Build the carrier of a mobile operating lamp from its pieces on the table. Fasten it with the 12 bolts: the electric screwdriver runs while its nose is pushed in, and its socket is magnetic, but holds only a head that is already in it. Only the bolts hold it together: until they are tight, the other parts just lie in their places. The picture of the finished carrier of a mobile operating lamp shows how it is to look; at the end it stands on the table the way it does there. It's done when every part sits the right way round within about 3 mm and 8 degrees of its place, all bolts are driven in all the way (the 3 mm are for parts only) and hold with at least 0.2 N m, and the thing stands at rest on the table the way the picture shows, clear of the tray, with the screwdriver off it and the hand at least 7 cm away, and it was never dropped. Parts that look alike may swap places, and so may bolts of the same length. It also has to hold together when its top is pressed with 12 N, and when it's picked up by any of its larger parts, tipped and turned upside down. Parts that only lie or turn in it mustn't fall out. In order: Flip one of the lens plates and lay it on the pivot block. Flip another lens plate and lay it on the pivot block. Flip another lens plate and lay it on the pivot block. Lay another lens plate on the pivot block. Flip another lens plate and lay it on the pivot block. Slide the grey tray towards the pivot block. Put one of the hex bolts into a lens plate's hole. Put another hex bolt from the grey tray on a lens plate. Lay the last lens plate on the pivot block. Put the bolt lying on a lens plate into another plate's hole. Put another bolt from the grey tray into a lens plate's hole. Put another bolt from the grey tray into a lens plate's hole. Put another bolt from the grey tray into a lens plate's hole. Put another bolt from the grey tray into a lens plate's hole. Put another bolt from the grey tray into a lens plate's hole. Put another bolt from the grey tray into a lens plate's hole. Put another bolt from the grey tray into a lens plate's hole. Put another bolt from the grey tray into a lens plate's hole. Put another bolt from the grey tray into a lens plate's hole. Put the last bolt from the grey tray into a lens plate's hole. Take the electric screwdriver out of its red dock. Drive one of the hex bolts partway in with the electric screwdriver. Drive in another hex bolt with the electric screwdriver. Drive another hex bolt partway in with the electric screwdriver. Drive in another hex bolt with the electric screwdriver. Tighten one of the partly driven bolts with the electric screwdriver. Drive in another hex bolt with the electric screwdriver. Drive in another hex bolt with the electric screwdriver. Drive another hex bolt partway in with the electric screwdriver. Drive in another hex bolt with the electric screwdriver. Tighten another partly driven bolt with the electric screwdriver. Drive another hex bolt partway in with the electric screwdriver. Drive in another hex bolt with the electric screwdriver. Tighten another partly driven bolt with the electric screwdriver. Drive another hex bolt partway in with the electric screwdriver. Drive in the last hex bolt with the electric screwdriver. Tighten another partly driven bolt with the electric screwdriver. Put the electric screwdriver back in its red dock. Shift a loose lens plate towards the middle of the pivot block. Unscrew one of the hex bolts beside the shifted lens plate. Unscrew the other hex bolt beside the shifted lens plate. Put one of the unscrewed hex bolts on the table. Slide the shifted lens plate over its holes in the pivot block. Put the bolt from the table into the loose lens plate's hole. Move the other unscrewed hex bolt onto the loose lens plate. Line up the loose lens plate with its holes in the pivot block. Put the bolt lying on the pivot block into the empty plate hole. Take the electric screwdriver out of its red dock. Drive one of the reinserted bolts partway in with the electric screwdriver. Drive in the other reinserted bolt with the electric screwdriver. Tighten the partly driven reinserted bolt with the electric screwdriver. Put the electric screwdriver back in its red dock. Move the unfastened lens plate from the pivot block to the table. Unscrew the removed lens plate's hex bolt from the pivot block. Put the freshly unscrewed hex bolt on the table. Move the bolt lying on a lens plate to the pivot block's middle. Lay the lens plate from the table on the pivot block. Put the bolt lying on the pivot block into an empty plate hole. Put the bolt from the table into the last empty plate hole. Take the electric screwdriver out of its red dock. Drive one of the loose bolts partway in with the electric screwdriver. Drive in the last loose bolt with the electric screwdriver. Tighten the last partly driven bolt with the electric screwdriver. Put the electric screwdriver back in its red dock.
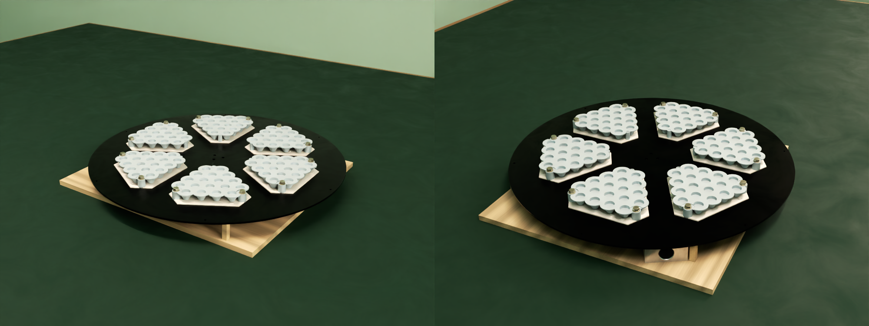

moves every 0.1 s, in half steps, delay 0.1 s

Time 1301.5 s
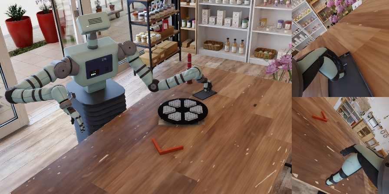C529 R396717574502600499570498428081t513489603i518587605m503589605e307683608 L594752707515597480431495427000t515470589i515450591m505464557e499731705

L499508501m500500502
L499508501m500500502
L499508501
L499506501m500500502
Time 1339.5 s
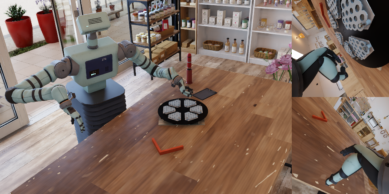C529 R396717574502600499570498428081t513489603i518587605m503589605e307683608 L559728662589544487518492598013t514479590i514443591m506463562e502727756

L510476518496472513500
L514476520496468516500i500499500
L517476520496466516500
L517476520496466516500
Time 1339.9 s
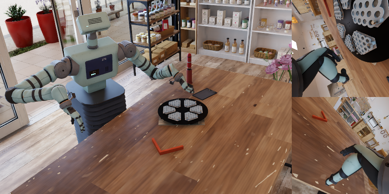C529 R396717574502600499570498428081t513489603i518587605m503589605e307683608 L563724666584554505496497600017t514481590i514440591m506463562e501731749

L515474521496466516500
L515474521498466516500
L514474520498466516500
L514476520496466516500
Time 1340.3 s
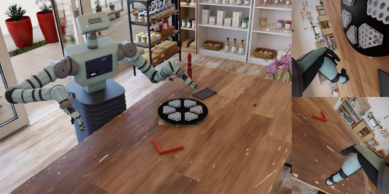C529 R396717574502600499570498428081t513489603i518587605m503589605e307683608 L566719671573564524471497596017t514481590i514440591m506463562e503732738

L515474521496466516500
L515474521496468516500
L517474523496468516500
L517478523496466516500
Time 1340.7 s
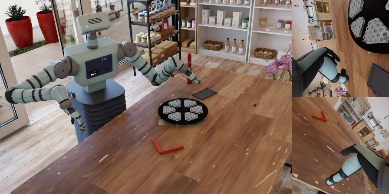C529 R396717574502600499570498428081t513489603i518587605m503589605e307683608 L570714677557574537449496586017t514481590i514440591m506463562e505732725

L517486523494466514500
L517494523490466510500
L518500524487466507500
L517506526487466507500
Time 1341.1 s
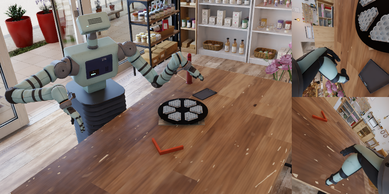C529 R396717574502600499570498428081t513489603i518587605m503589605e307683608 L574714682539581544429496570017t514481590i514440591m506463562e505730716

L514508526486468506500
L514510526486468506500
L514510526486466506500
L515510527486466506500
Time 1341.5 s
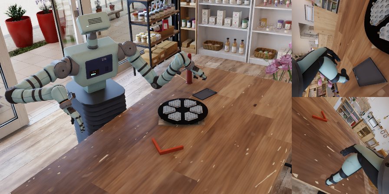C529 R396717574502600499570498428081t513489603i518587605m503589605e307683608 L577717688523588542413499550017t514481590i514440591m506463562e504730712

L517510528486468506500
L515508527486468506500
L514508526486468506500
L515508527486468506500
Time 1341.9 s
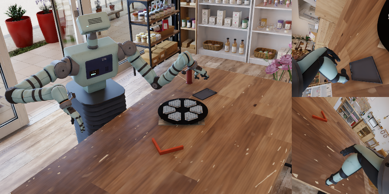C529 R396717574502600499570498428081t513489603i518587605m503589605e307683608 L580720694509593536404499526017t514481590i514440591m506463562e505729709

L517510526486466506500
L517510526484466504500
L515510524484468501500
L514514526486468500500
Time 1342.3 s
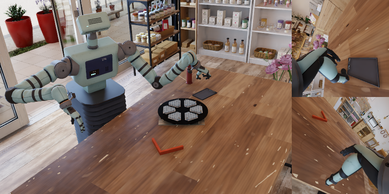C529 R396717574502600499570498428081t513489603i518587605m503589605e307683608 L584723700498597525400497501017t514481590i514440591m506463562e506727706

L512516524487468496500
L511518526486468491500
L511520526486468491500
L512522527486468491500e497508514
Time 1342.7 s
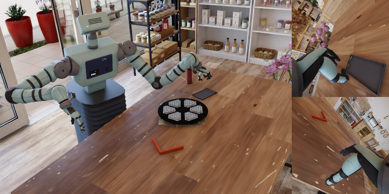C529 R396717574502600499570498428081t513489603i518587605m503589605e307683608 L586727705497599513403500476017t514481590i514440591m506463562e505728707

L512522527486468491500
L512522527486466491500
L512522527486466491500
L512522527486468491500
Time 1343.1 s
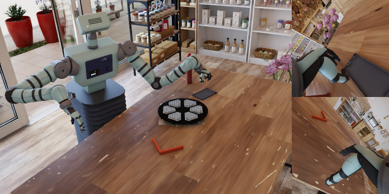C529 R396717574502600499570498428081t513489603i518587605m503589605e307683608 L589733711501600502413502452017t514481590i514440591m506463562e504729709

L511522528486468491500
L511524528486468491500
L511526526486468491500
L511524526487468493500e500502508
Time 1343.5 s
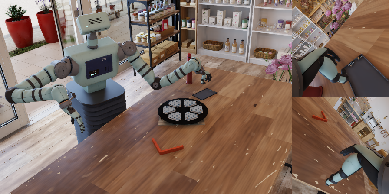C529 R396717574502600499570498428081t513489603i518587605m503589605e307683608 L592739717509599492427501431017t514481590i514440591m506463562e503730709

L510520524489470491500
L507512518492478494500
L504504510494488497500
L501500504497494497500
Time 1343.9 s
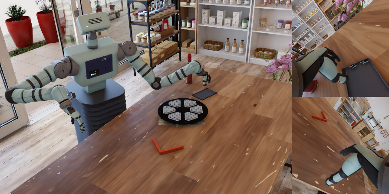C529 R396717574502600499570498428081t513489603i518587605m503589605e307683608 L593743720514598487440498420017t514481590i514440591m506463562e504730710

hold
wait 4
Lt500498499i500502503
Lt501491494i500508510
Lt502485487i500514513
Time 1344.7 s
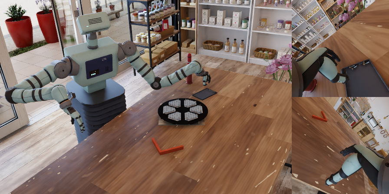C529 R396717574502600499570498428081t513489603i518587605m503589605e307683608 L593743720515598487441499419016t514480590i514441593m506463562e503730710

Lt503485483i500516509
Lt502490485i501514503
hold
Lt501498495
